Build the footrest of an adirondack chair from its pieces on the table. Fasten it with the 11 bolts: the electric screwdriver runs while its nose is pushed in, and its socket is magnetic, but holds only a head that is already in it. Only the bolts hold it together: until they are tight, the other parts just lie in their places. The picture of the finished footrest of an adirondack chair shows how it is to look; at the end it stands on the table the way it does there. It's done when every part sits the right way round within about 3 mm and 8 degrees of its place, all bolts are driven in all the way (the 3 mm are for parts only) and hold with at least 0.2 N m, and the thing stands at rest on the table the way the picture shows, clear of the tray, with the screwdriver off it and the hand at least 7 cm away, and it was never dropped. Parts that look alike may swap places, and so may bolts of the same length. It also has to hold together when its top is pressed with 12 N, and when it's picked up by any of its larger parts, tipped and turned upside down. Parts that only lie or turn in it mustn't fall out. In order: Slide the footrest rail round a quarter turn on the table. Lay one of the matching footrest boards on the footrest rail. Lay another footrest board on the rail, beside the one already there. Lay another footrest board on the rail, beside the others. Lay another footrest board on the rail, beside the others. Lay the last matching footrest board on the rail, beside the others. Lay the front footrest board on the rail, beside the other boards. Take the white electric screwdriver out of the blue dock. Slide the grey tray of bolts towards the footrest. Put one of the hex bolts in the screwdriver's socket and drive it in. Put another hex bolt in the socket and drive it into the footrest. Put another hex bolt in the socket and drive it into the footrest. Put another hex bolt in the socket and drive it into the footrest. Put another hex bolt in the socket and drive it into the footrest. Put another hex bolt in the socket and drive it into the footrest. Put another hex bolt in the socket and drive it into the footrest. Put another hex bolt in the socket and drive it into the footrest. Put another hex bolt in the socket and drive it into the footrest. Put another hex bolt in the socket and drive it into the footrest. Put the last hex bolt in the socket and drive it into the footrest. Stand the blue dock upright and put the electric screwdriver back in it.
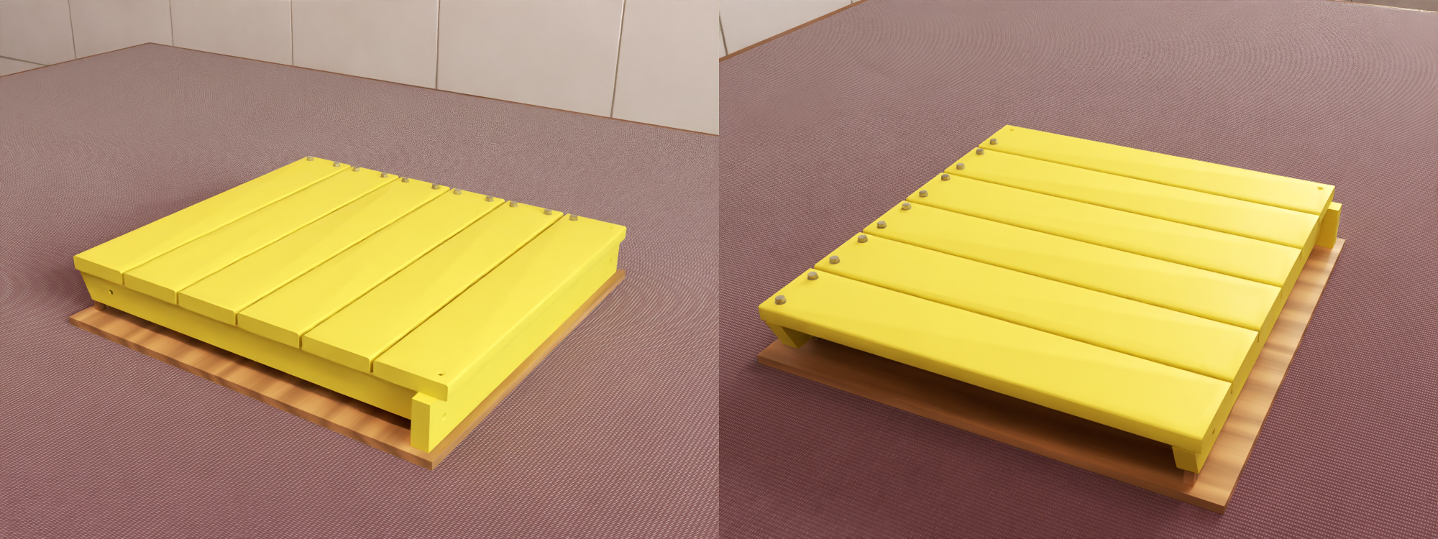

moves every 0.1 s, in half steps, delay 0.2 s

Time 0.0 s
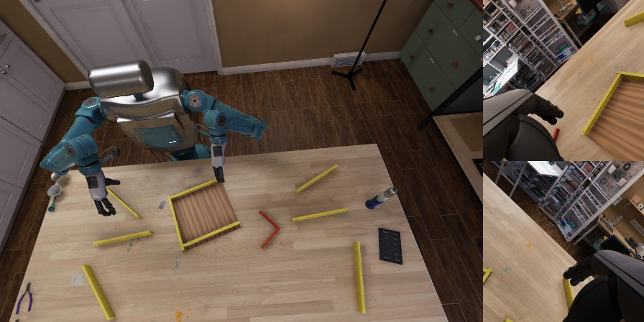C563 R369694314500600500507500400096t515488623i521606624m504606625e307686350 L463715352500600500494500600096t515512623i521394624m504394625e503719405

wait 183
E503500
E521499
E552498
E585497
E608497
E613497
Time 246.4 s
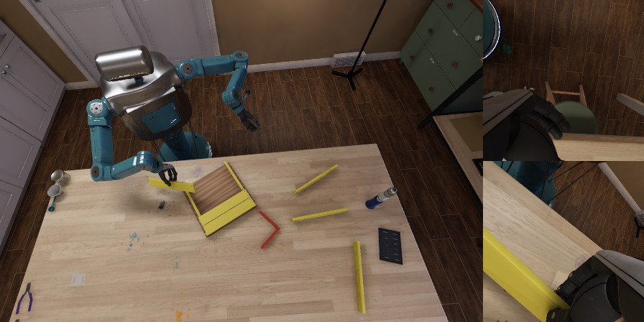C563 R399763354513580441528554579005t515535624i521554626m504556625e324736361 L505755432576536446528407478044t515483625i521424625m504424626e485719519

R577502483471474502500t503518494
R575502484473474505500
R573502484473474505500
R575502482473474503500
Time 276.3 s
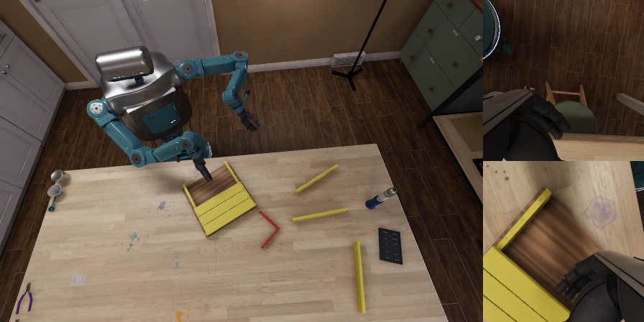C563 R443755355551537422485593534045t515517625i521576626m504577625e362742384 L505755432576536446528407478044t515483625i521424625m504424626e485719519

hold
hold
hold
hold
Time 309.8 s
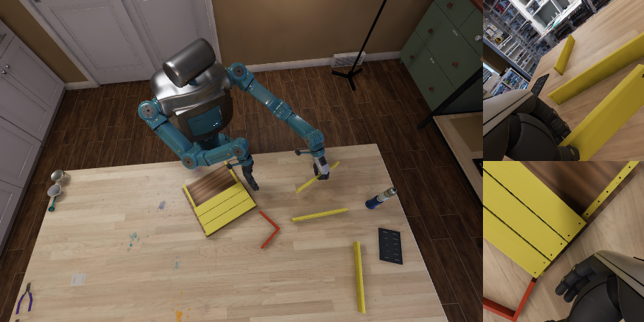C563 R500755343548534419489594533034t515522625i521571626m504572625e422747380 L581767362504600492450509586005t515463624i520442625m504443626e540742450

R463506507489486486500t501512497i500492498m500496499e432530468 L448466500491524505500e508506520
R456506509488484484500t501518495i500488497m500493498e418528465 L438474501490530507500
R453504509488482481500e410524466 L432478504489532505500
R452504510488482481500t499492502i500506502m500501501e407522472 L428480505487534507500
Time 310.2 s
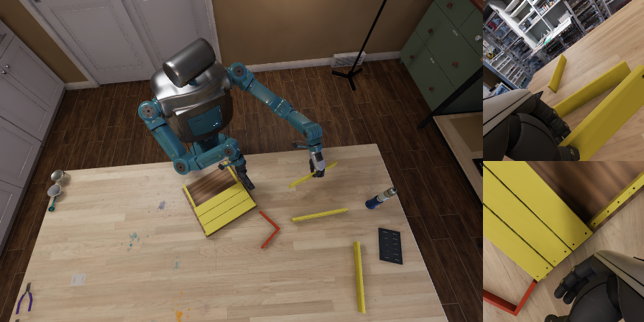C563 R493755344558522422496597525016t516534622i521562624m504567624e408753374 L571759362499599486465513593005t515463624i520442625m504443626e541743454

R452504510488482481500 L426482504488536508500t501482493
R454504510486482480500 L428482502490536507500
R455504507486484480500i500503500 L428482499489534505500
R453506509486484480500 L428482499488534508500
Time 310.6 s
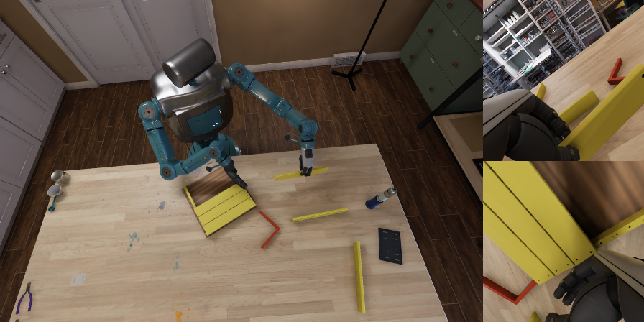C563 R483756347571504430509599515026t515527624i521567626m504568625e389758370 L554755363490597478491521597005t515463624i520442625m504443626e540747457

R453506509486482480500 L428482499488534508500
R453506509485482481500 L426480498488534508500t500482493
R453506509485482481500 L428482496487534507500
R454506510488482481500 L429482498487536507500
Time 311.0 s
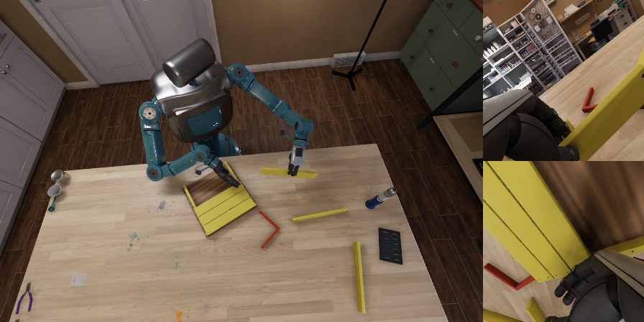C563 R475756349578489438520598507027t515526624i521568625m504568625e369761372 L540752362480595474511528595005t515463624i520442625m504443626e538749457

R454506510488482481500 L426484498489536505500
R455506507486484480500 L426482498490534507500
R455506507486484480500 L428482496490534507500
R455506507486482480500 L428482496487534507500
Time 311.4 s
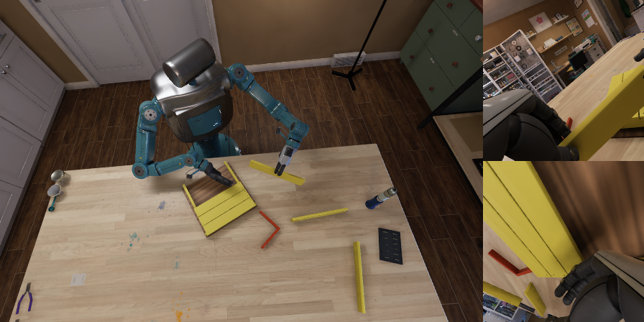C563 R465757351582473450533594502027t515526624i521568625m504568625e350760376 L524748362470591472533537587005t515463624i520443625m504443626e536751453

R456506509485482481500 L428484496487536507500
R456504509485482481500 L428484499490536507500
R456504509486482480500 L428484499490534507500
R456504509486482480500 L428484499487534507500
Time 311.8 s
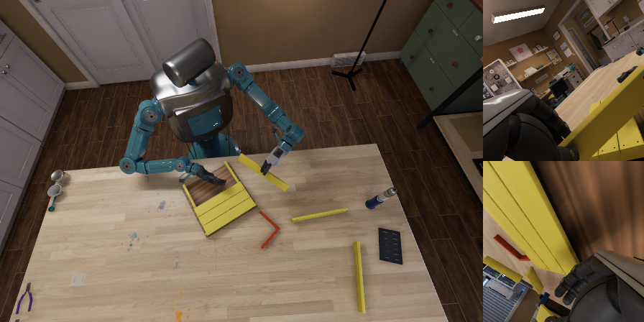C563 R456757353583457464545589497027t515526624i521568625m504568625e335756382 L508744361459587474551546572005t515463624i520443625m504443626e531752448

R456504509486482480500 L426482498487534507500
R456504509486482480500 L426482498489534505500
R457504510486482480500 L426482498490534507500
R460504510486484480500 L428480499488534508500
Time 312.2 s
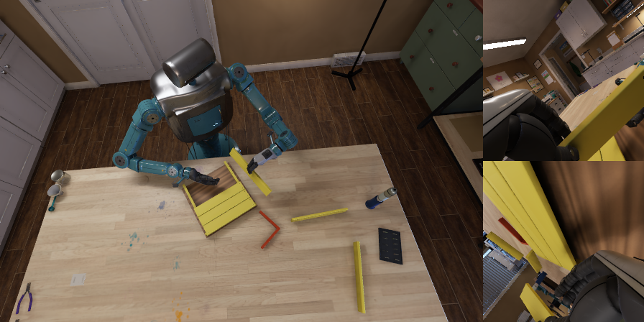C563 R445757356578441482560580496027t515526624i521568625m504568625e327755390 L491740361448583479566555551005t515463624i520443625m504443626e526752441

R462502509486484480500 L426480498487534507500e484482468
R466498507488484481500 L426482498489534505500e494472470
R479490506489486486500 L428484496489534505500
R491482505492490488500 L429484495489534505500
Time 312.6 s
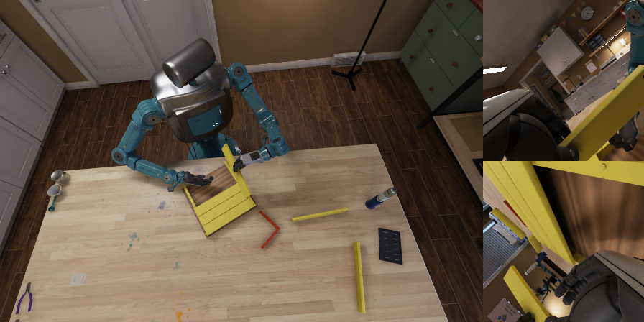C563 R438757358572431495569572496027t515526624i521568625m504568625e324756396 L477737361440579485573561531005t515463624i520443625m504443626e522748434

R504476502495494491500 L429484495490534507500
R514472500497496494500 L435486498490530507500
R521472502 L446488498491524505500
R520476501 L459490497493518504500
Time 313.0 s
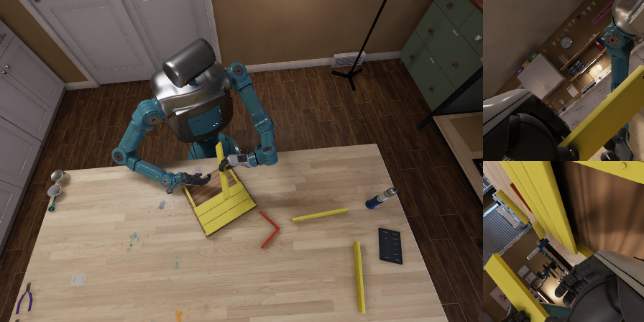C563 R438753359567426502574567497027t515526624i521568625m504568625e325756395 L462733360434575494575566508005t515463624i520443625m504443626e513744425

R514484500 L473492498494512503500
R508490500 L483496500497508500500
hold
hold
